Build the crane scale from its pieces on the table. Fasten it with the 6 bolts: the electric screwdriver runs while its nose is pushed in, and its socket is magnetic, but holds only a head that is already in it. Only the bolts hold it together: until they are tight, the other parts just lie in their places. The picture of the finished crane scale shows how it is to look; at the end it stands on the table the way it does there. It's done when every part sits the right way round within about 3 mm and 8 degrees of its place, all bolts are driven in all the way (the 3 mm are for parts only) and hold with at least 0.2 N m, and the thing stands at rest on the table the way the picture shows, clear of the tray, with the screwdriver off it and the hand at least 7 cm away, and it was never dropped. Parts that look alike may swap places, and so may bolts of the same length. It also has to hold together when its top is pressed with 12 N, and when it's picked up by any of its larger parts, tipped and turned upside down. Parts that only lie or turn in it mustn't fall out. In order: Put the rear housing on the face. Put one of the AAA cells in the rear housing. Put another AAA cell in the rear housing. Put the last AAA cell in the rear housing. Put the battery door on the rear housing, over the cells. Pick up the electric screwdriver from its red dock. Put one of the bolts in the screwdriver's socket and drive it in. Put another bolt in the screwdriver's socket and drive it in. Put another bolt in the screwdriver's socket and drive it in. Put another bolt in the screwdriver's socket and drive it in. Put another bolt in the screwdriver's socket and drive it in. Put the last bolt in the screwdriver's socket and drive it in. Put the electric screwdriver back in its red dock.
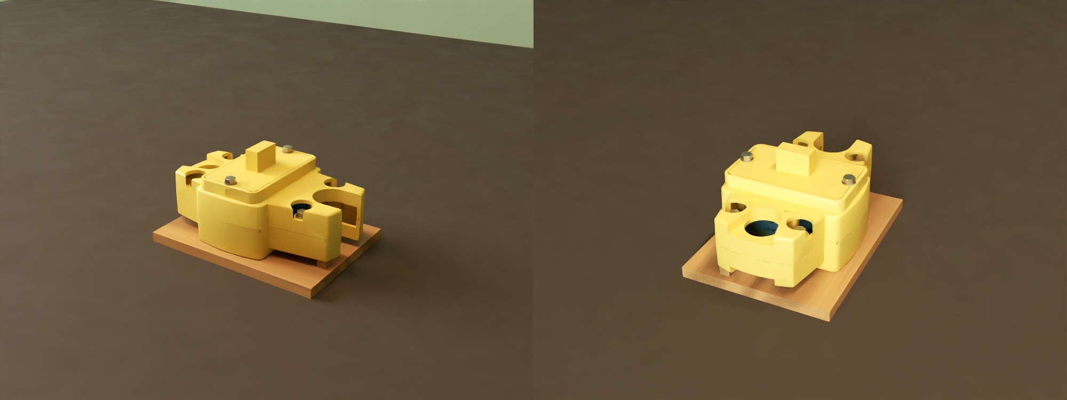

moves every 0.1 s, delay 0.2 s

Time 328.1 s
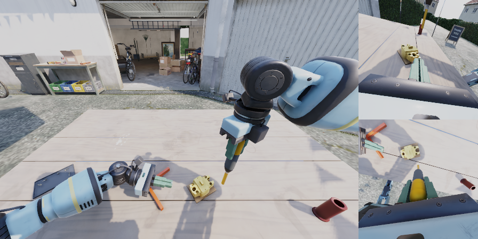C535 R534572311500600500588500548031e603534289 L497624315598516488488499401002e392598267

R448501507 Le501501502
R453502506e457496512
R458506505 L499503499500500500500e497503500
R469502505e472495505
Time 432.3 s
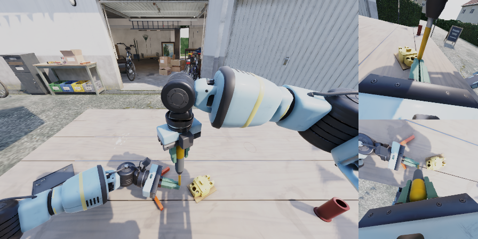C535 R500580314500600500588500548031e575533298 L501623314598516488487500401002e392592271

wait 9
L500500500500500500514
L500500500500500500512
hold
hold
R500497500 L500500500500500500504
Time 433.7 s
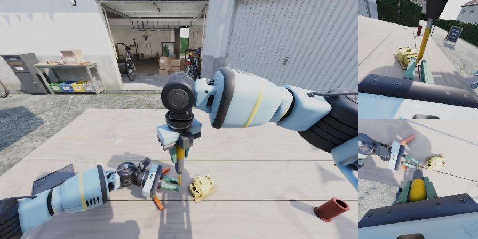C535 R500580314500600500588500548031e575533298 L501623314598516488487500401014e392592271

R500491500 L499500500
R501484500 L499500500500500500508
R502475500 L502500499500500501500
R508474502 L508499498500500503509
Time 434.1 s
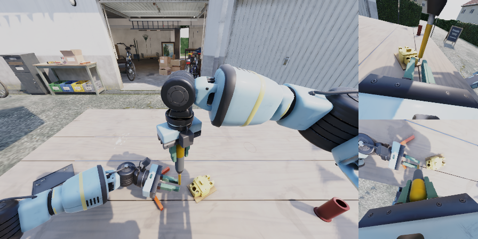C535 R500577314500600500588500548031e575531298 L500623314598516488487500401026e392592271

R520482504 L517498497501501504500
R529491506 L524498497501501505509
R533497506 L527497498501500506500
R532499506e528501493 L527497497501500506510
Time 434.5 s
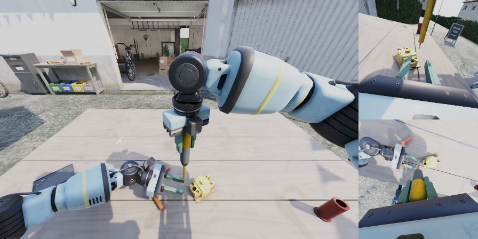C535 R508569315500600501588500548031e581529296 L507622313597522487486500401044e395590275

R532499506 L527498497501501506500e517485519
R532498507e526501491 L526499497501501506506
R533502507 L522504496500500506500e515491517
R530498507e524499489 L516498501501500504500
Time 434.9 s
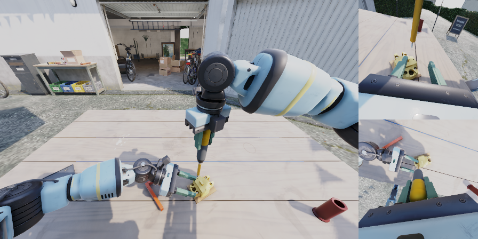C535 R522571318500600500588500548031e593532293 L519624311594531486485499401060e403585283

R526511505 L507510496
R518511504 L502505501
R509520501 L500509499
R502519500 L500506500
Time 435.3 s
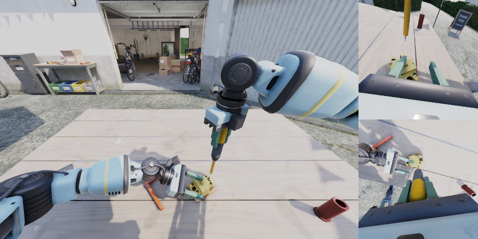C535 R533573321500600501588500548031e602533289 L523624311593534486485500401060e406583286

R500515501 L499506500
R500511500 L499507500
hold
L499507499
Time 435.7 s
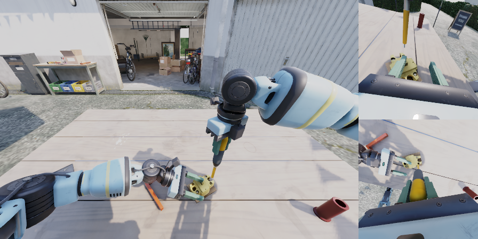C535 R534580321500600500588500548031e604537289 L523625312593533486485501401060e407585285

R500499501
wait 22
R500500500
R500504500
R500509500
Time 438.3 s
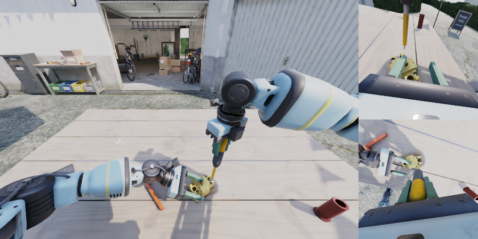C535 R534580321500600500588500548031e604537289 L523625312594533487485502401060e407585285

R501514500
R501516501
R501513501
R500509500
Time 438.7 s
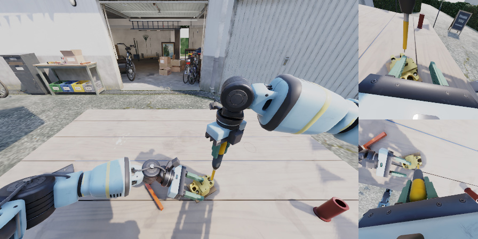C535 R534585321500600500588500548031e604540290 L523625312594533487485502401060e407585285

R500506500
R500504501
R500502501
R500502500
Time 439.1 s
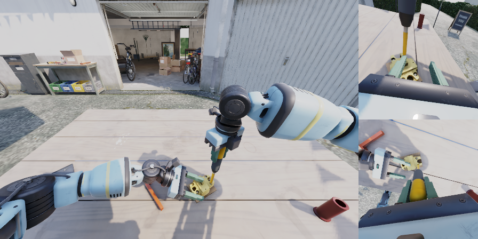C535 R534589321500600501588500548031e604542290 L523625312594533487485502401060e407585285

hold
hold
hold
hold
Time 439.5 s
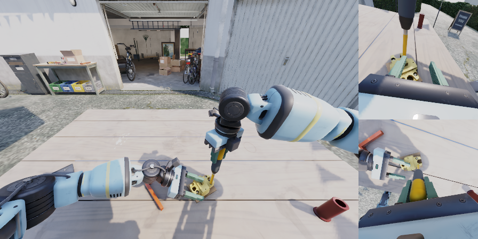C535 R534590321500600500588500548031e604543290 L523625312594533487485502401060e407585285

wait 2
R501500501e500497500
R501502502
R500503503
hold
R500501500
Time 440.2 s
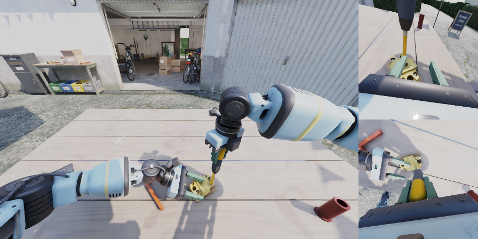C535 R535590321500600500588500548031e605541289 L523624311594533487485502401060e406584285

R500500497
R499500498
R498501502
R500500502
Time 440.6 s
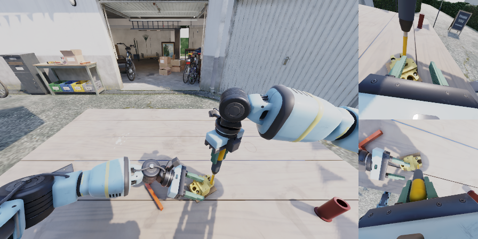C535 R534591320500600501588499548031e605541289 L523624311594533487485502401060e406584285

R503500500
R501500499
R498500499
R499500501
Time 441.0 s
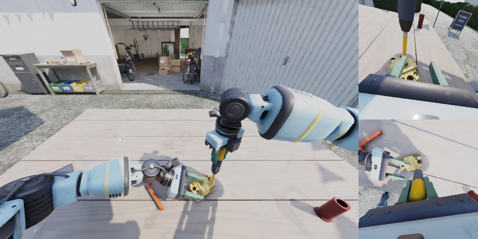C535 R535591321500600501588500548031e605542289 L523624311594533487485502401060e406584285

R502500503
hold
R500501501
R499502500
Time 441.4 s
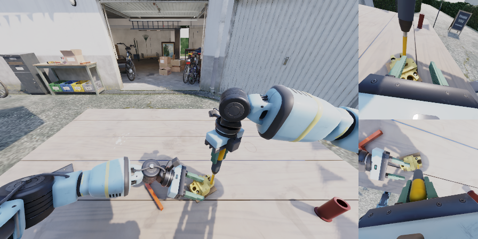C535 R535591321500600500588500548031e605542289 L523624311594533487485502401060e406584285

hold
R500504501
R500505501
hold
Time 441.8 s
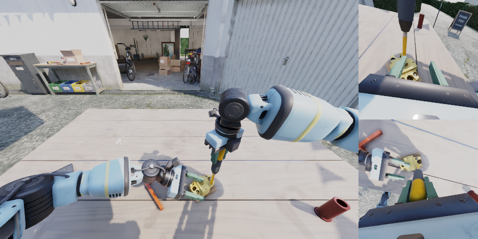C535 R535591321500600500588500548031e605542289 L523624311594533487485502401060e406584285

hold
hold
hold
hold
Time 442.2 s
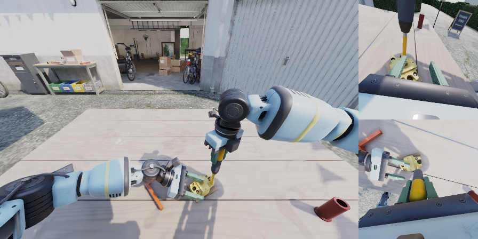C535 R534591321500600500588500548031e605542290 L523624311594533487485502401060e406584285

R500504500
hold
hold
hold
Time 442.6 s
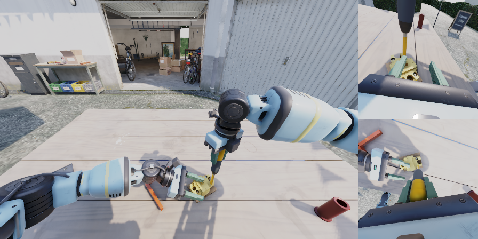C535 R534591321501600501588499548031e605542290 L523624311594533487485502401060e406584285

hold
hold
hold
hold
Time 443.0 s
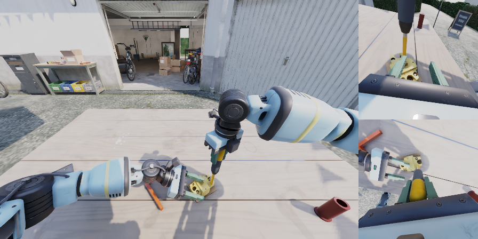C535 R534591321500600501588499548031e605542289 L523624311594533487485502401060e406584285

hold
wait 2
R501504500
R501505500
R500505501
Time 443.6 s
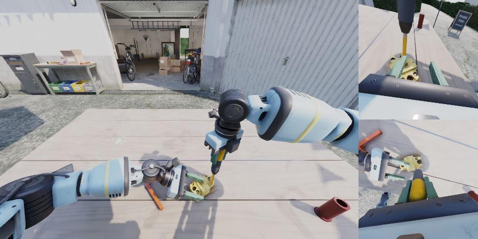C535 R534591321500600501588499548031e605542289 L523624311594533487485502401060e406584285

R500505501
hold
hold
hold
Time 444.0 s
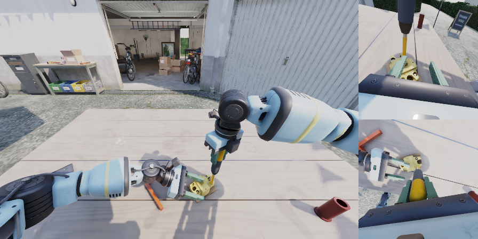C535 R535592321500600500588499548031e605543290 L523624311594533487485502401060e406584285

hold
R500505500
hold
hold
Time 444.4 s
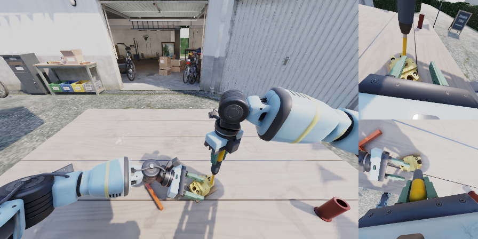C535 R535592321500600500588499548031e605543290 L523624311594533487485502401060e406584285

hold
R500505501
hold
hold
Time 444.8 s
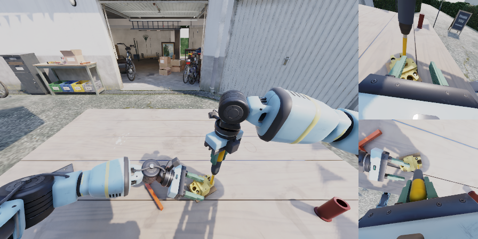C535 R534592321500600501588499548031e605543290 L523624311594533487485502401060e406584285

R500505500
hold
hold
R501505501
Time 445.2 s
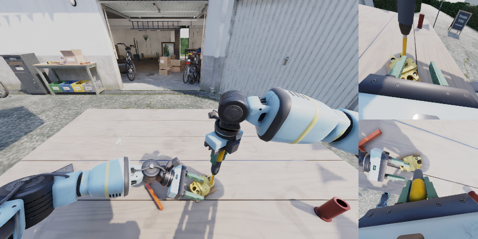C535 R534592321501600501588499548031e605543290 L523624311594533487485502401060e406584285

hold
hold
R500505500
hold
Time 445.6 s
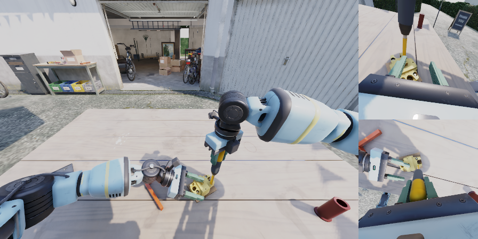C535 R535593321500600500588500548031e605543289 L523624311594533487485502401060e406584285

R500506500
hold
hold
hold
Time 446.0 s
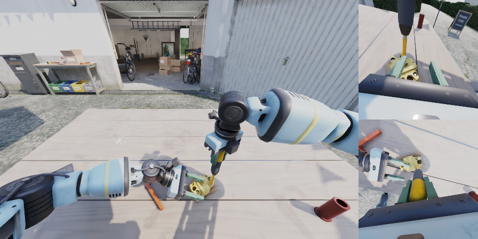C535 R534593321500600501588499548031e605543290 L523624311594533487485502401060e406584285

hold
hold
hold
hold
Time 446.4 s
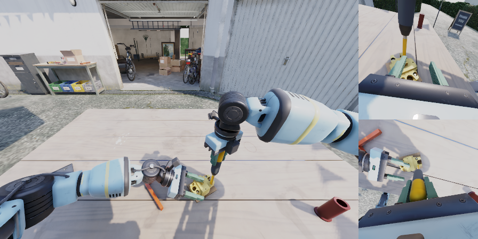C535 R534593321500600501588499548031e605543290 L523624311594533487485502401060e406584285

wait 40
R500500501
R500495500
R500485500
R500472501e499484499
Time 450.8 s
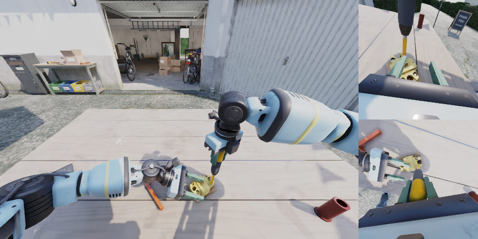C535 R534592321500600500588499548031e605543289 L523624311594533487485502401060e406584285

R500465501
R500465501
R500465501 L499502499
R500467501 L498497499
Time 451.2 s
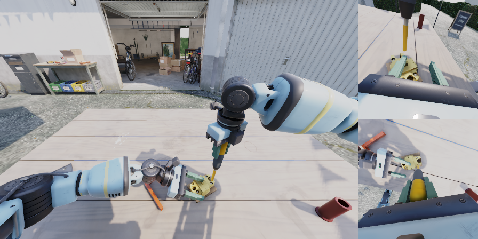C535 R535579320500600500588500548031e604535289 L523623311594533487485502401060e406584285

R500473500 L489493501499500502500
R500481500e498488498 L478490503500500502503
R500491499 L464490504500499504503
L454490505500499506495e468475488
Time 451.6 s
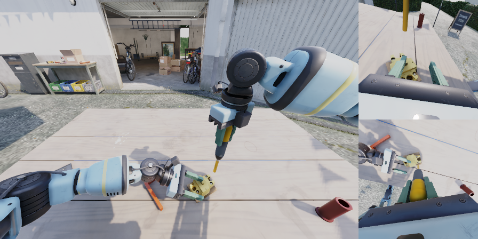C535 R534567320500600500588500548031e602529288 L520621311593535486485501401060e402580285

L449491505501499507500
L448494504501499508500
L447498503500499509500
L446495505501499509496e471476482
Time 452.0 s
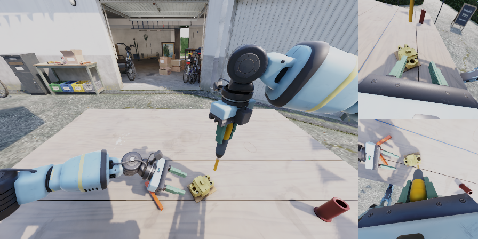C535 R535567321500600500588500548031e602530288 L500619314590543489487500401058e387571279

L446498504501500509500
L447498504501499510500
L447499505501499510500e479480480
L447499505501499510497
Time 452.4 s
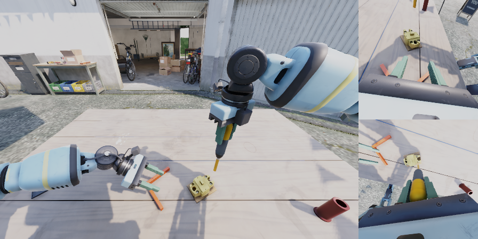C535 R535567321500600500588500548031e602529288 L476617315583555491489500401054e375562270

L445500505501499511500
L446502504501499511500
L446502504501498511500
L446502503501498512496
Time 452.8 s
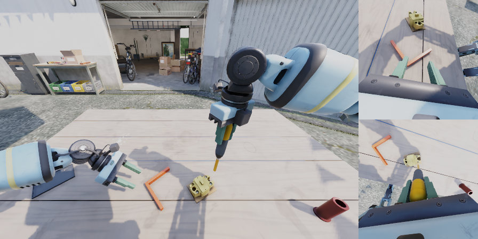C535 R535568321500600500588500548031e602530288 L452617317574567493491500400051e367556261

L446501503501499512500e490489484
L446502504500499512500
L446502504500498511500
L445502503501498511497
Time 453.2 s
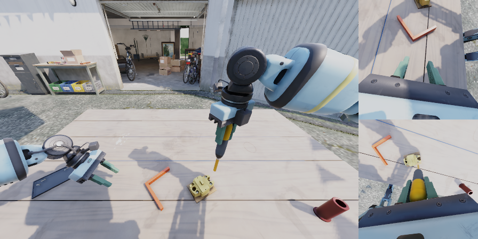C535 R535567321500600500588500548031e602530288 L429617319561579496494500400047e363552253

L445503503501499512500
L446504503500499513500e497495493
L446505503500498512500
L445505504500498512496
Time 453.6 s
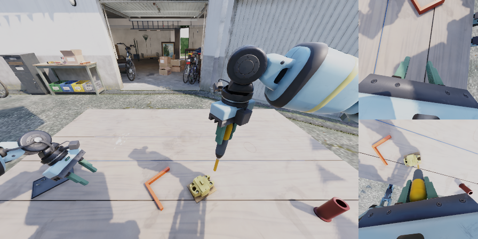C535 R535567321500600500588500548031e602529288 L404618320547588498496500400044e360550248

L445507503500498512500
L445507502501498513500
L445508502500499513500e500497501
L444509503500499512496
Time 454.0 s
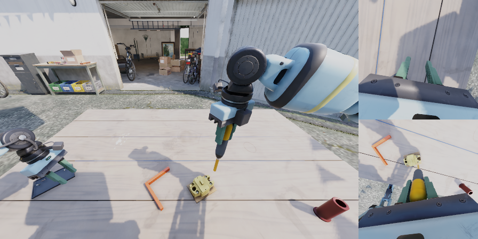C535 R535568321500600500588500548031e602530288 L380621321530595499499500400040e360550246

L445509503500498512500
L447511503500498512500
L453515503500499511500
L461518502500499510500
